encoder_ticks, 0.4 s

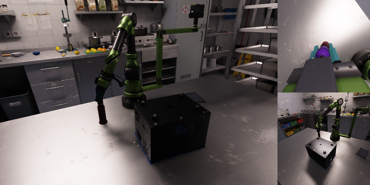R joints 29 -10 -16 138 -50 59 82, 119 -249 155, -20 -36 -91, -87 50 0, 35. Camera 886 -369 524, -83 38 -42, 43 90 -3
2382,1937,1871,3619,1475,2718,2976,35

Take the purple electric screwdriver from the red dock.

2382,1927,1873,3610,1475,2738,2960,0
